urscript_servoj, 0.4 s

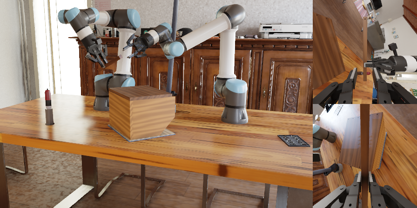R joints -6 -11 102 77 62 -65, 435 -208 343, -17 49 -85, 79 -45 -42, 14. L joints 59 1 116 179 116 83, 345 -106 395, 78 -46 -42, 18 -49 85, 36. Camera 1868 603 491, -92 -33 -22, -34 94 0
servoj([-0.0961, -0.1987, 1.7887, 1.3427, 1.0877, -1.1325]) # right
rq_move(213) # right
servoj([1.0251, 0.0251, 2.0237, 3.1305, 2.0183, 1.4528]) # left
rq_move(147) # left

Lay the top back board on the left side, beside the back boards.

servoj([-0.0966, -0.1989, 1.7885, 1.3420, 1.0869, -1.1334]) # right
rq_move(228) # right
servoj([0.9330, 0.1719, 1.9460, 3.2188, 1.9354, 1.4051]) # left
rq_move(165) # left
